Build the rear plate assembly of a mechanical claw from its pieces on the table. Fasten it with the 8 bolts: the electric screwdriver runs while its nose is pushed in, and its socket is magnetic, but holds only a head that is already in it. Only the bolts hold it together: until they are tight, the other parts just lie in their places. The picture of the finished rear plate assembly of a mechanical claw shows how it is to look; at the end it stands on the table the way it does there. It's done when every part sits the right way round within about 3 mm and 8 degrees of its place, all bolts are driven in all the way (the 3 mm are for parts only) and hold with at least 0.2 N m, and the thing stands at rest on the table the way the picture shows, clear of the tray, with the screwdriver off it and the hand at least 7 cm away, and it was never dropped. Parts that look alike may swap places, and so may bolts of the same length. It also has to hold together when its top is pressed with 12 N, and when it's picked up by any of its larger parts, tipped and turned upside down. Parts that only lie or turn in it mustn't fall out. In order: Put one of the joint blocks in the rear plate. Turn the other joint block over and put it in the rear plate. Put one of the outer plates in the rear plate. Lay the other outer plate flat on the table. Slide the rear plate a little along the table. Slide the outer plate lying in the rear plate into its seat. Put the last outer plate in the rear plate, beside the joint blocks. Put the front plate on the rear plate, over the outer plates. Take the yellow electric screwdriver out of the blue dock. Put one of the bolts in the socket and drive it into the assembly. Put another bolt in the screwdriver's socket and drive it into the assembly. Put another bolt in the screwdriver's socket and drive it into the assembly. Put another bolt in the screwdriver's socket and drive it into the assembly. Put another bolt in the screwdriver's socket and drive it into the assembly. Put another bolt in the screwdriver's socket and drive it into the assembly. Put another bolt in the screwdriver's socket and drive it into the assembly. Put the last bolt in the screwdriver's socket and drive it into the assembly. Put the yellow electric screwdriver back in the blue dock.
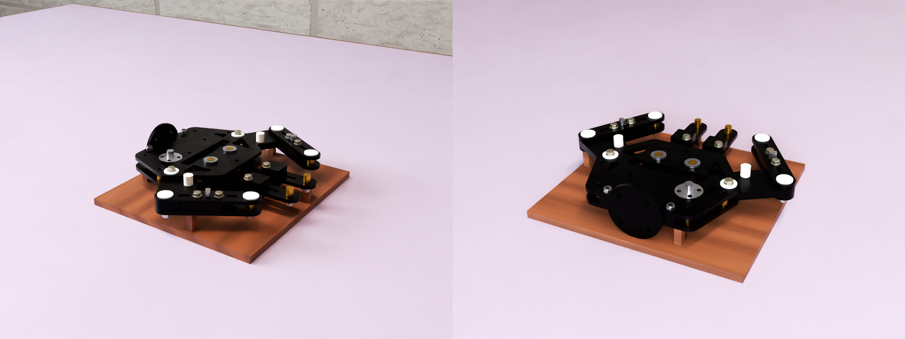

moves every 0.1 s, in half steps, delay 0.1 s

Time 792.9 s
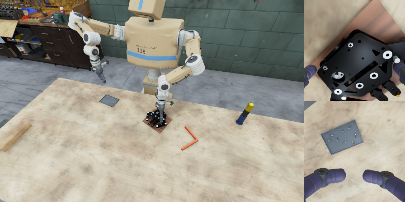C547 R405664456501600501561500421021t500481630i500519631e379579501 L502717416490599499514501401113t500565646i500436646e555618428

L499496506
L499498506
hold
L501498504
L501496504
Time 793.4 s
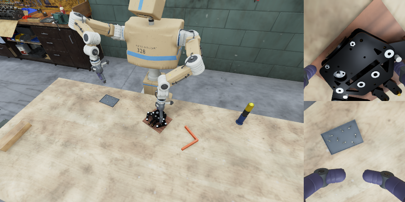C547 R405664456501600501561500421021t500481630i500519631e379579501 L502717417490599499514501401113t500565646i500436646e555618428

L501496504
L501498504
L501498504
hold
hold
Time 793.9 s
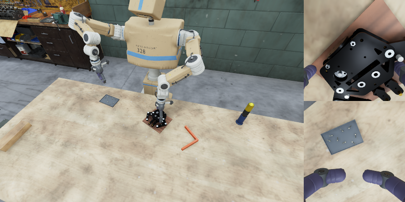C547 R405664456501600501561500421021t500481630i500519631e379579501 L502717418490599499514501401113t500565646i500436646e555618428

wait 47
L501496502t500501500i500498500
L503490500
L502484499i500499500
L502478499
L501478502
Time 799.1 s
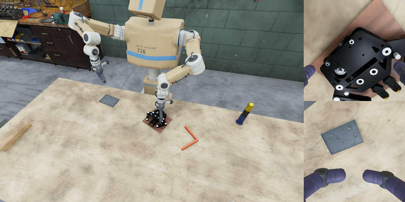C547 R405664456501600501561500421021t500481630i500519631e379579501 L502714417490599499514501401116t500566646i500434646e555617428

hold
hold
L501496502
hold
hold
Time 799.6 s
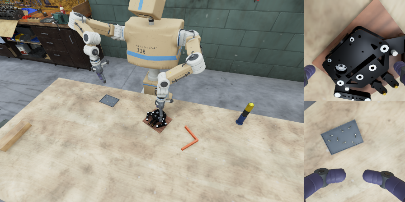C547 R405664456501600501561500421021t500481630i500519631e379579501 L502712417490599499514501401116t500566646i500434646e556616428

L502498503
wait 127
L501498502499500498500
L500506500500504490500
L499514498500506483500
L497516500499504486500
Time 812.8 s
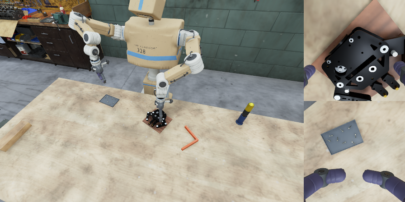C547 R405664456501600501561500421021t500481630i500519631e379579501 L502714417495600500512500401116t500566646i500434646e553616428

L498512501500502493500
L502506503
L502500506
L502496506
L502496506
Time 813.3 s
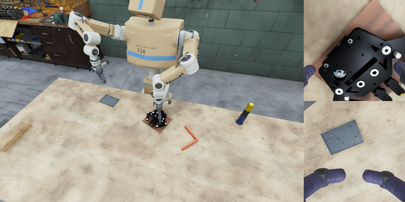C547 R405664456501600501561500421021t500481630i500519631e379579501 L501716417500600500511500401116t500566646i500434646e547617429

hold
L502498503
L502498503
L501498504
L501496504
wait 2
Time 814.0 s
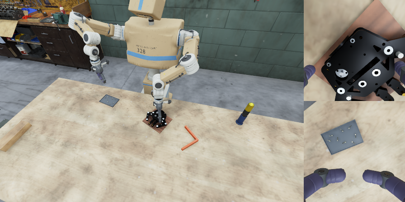C547 R405664456501600501561500421021t500481630i500519631e379579501 L501716418499600500511500401116t500566646i500434646e547617429

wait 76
L501494502
L503486498
L503476498500496500500
L503468498500488500500
L503470500500474500500
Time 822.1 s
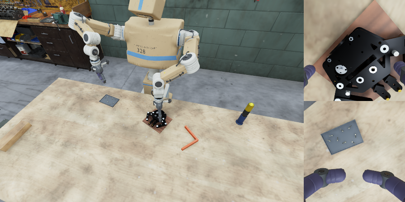C547 R405664456501600501561500421021t500481630i500519631e379579501 L501713417499600500513500401116t500566646i500434646e548616429

L503482500500458500500e500494500
L503494500500446500500
L503498500500438500500
L503500500500434500500
L504498499500434500500
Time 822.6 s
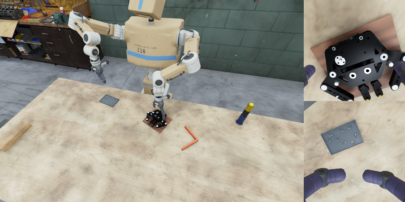C547 R405664456501600501561500421021t500481630i500519631e379578501 L502710416500600499560499420116t500566646i500434646e549616429

L503496500500436500500
L502496499500438500500e496504501
L502498499500436500500e491496502
L503498500500438500500
L503498500500436500500e497504500
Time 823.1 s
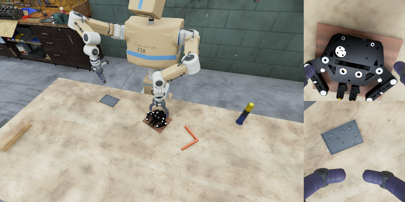C547 R405664455501600501561500421021t500481630i500519631e379578501 L502710415500600499594499466116t500566646i500434646e550617429

L504500502500438500500e494500499
L503504500500450500500
L501516502500468500500
L502530503500484500500
L501524502
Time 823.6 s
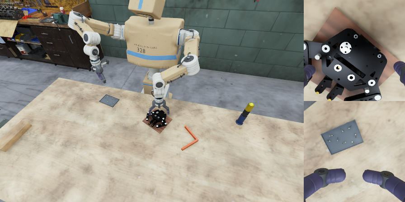C547 R405664456501600501561500421021t500481630i500519631e379578501 L503713415501600500600499503116t500566646i500434646e549619429

L504516502
hold
hold
hold
hold
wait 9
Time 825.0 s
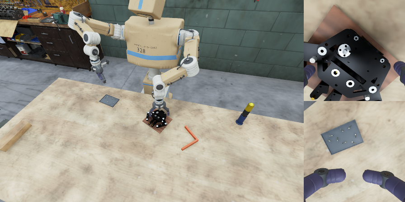C547 R405664456501600501561500421021t500481630i500519631e379578501 L503716415501600500600499504116t500566646i500434646e549621429

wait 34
L504496502500498500500
hold
L506498501
L507498502
hold
hold
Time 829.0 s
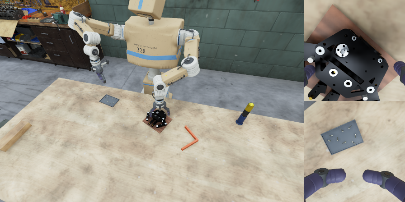C547 R405664456501600501561500421021t500481630i500519631e379578501 L504716415501600500600499505116t500566646i500434646e550621429

hold
L502496503
hold
L504498502
hold
L503498500
hold
L504496502
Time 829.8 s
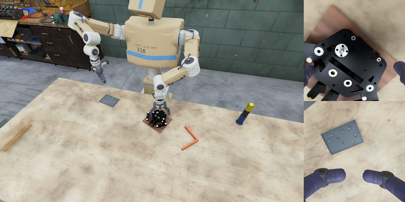C547 R405664456501600501561500421021t500481630i500519631e379578501 L504716415501600500600499505116t500566646i500434646e550621429

hold
hold
hold
L504498502
hold
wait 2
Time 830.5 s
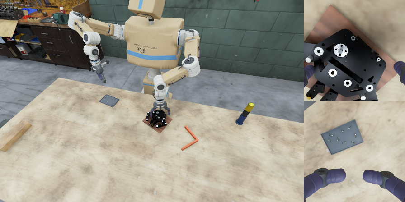C547 R405664456501600501561500421021t500481630i500519631e379578501 L505716415501600500600499505116t500566646i500434646e551621429

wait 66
L501496502
L497486502
L495472504
L498464504
L500462503
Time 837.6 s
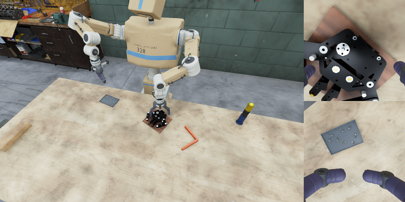C547 R405664456501600501561500421021t500481630i500519631e379578501 L504713415501600500600499505116t500566646i500434646e551619429

L501474502
L501488502
hold
hold
hold
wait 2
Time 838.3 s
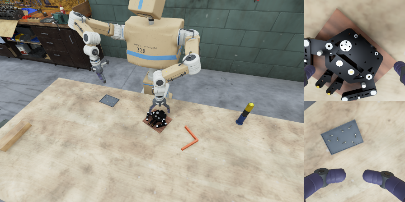C547 R405664456501600501561500421021t500481630i500519631e379578501 L504709415501600500600499505116t500566646i500434646e551617429

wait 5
L504496502
L517488502e510480497
L532476503t500496500i500504500
L555458506t500493501i500510502e550458497
Re501494492 L569442506500502500500t500484502i500523503
L580440507500504500500t500477501i500535501e572444506
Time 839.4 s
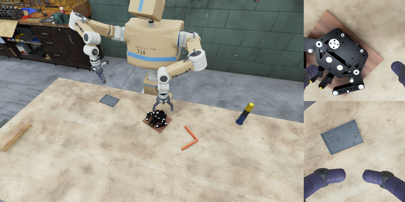C547 R405664456501600501561500421021t500481630i500519631e379579502 L514701416501600499600499504097t500558647i500444648e561608428

L580438507t500475499i500538497
L586440511502502499500t500480497i500528494
L583434508502504499500t500484496i500518493e578452527
L586432508502504499500t500489496i500510495
L583432508502504499500t500487495i500511494e569446538
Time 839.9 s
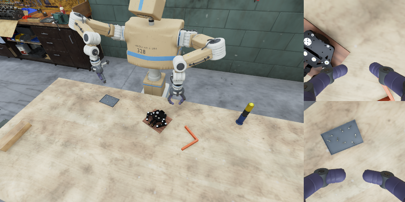C547 R405664456501600501561500421021t500481630i500519631e379579502 L536685418500600499600500501024t500526644i500485642e584595434

L582434506502504499500t500513498i500482496
L582436506t500508493i500487490e564462545
L579440508502502499500t500510492i500480494e557464550
L574440509500504497500t500499491i500493494
L560450510t500500494i500494497
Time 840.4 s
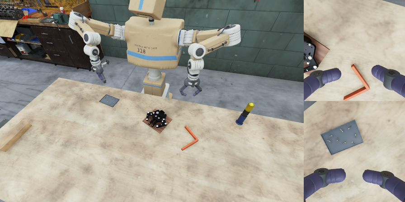C547 R405664455501600501561500421021t500481630i500519631e379579501 L557669419500600499600500498045t500532634i500471632e602585447

L543462508502502499500t500498495e522484529
L525478504t500501498
Lt500502500i500499500
Lt500501500
hold
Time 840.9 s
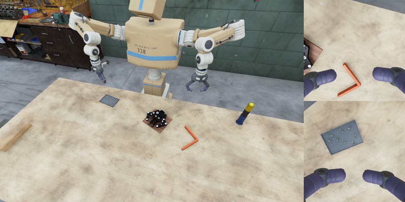C547 R405664455501600501561500421021t500481630i500519631e379579501 L563664420500600500600500497047t500532631i500469630e606584452

L500496503
hold
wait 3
B500504500
B500513500
B500524500
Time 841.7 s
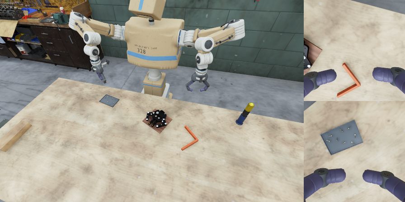C547 R406664455501600501561500421021t500481630i500519631e381579501 L564664420501600500600499497046t500532630i500469630e608583451

B500535500
B501545500
B501554500
B500561500
B500566500
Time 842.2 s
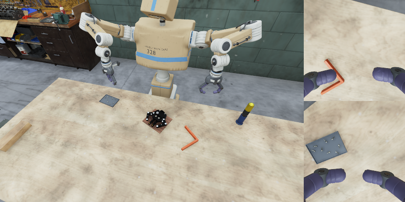C547 R430664447501600501561500421021t500481630i500519631e405579493 L588664412500600500600499497046t500532630i500469630e631583444

B501567501
B501569501
B500570500
B500565500
B501561500
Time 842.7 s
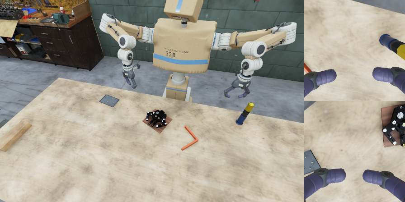C547 R465664437501600501561500421021t500481630i500519631e438579483 L622664401500600500600500497046t500532630i500469630e665583433

B501554500
B500546500
B500537500
B500526500
B500514500
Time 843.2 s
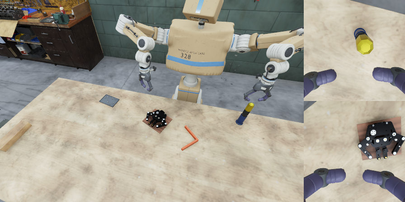C547 R486664430501600501561500421021t500481630i500519631e459579476 L644664395500600500600500497046t500532630i500469630e686583426

hold
hold
hold
hold
hold
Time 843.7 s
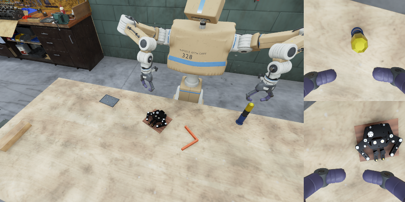C547 R487664430501600501561500421021t500481630i500519631e461579476 L644664395500600500600500497046t500532630i500469630e687583426

hold
hold
hold
hold
hold
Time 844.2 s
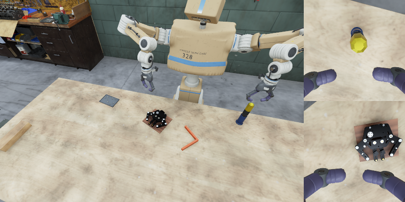C547 R487664430501600501561500421021t500481630i500519631e460579476 L644664395500600500600500497046t500532630i500469630e687583426

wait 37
L501502504
L504516512500496500500
L507534520500492500500
L508546524500490500500
L511554524500488500500
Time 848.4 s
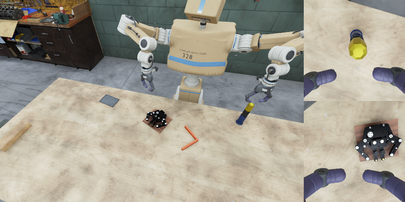C547 R487664430501600501561500421021t500481630i500519631e460579476 L645671397500600500600500501046t500532630i500469630e689587426

L507560520
L502564513500494500500
L500566507
L499570506
L500566503
